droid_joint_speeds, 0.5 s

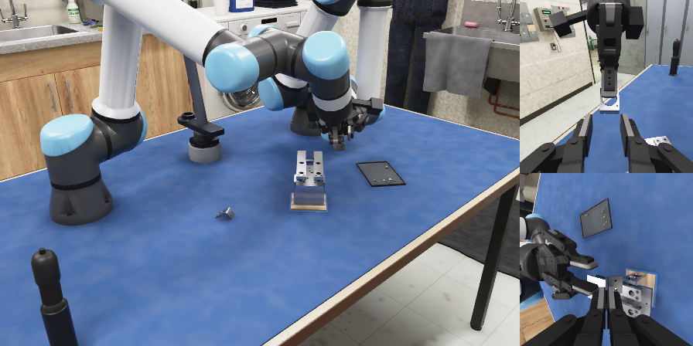R joints 17 17 96 102 50 -27, 500 17 214, -32 57 -76, 53 -55 -64, 2. L joints 5 34 145 258 44 165, 461 80 186, 62 -77 -14, -79 -61 -12, 32. Camera 1120 -760 592, -68 59 -44, 66 75 -1

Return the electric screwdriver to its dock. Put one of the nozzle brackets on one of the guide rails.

[0.16, -0.05, 0.02, 0.17, 0.40, 0.22, 1.00, -0.58, -0.01, 0.27, 0.04, -0.56, -0.26, 0.62]
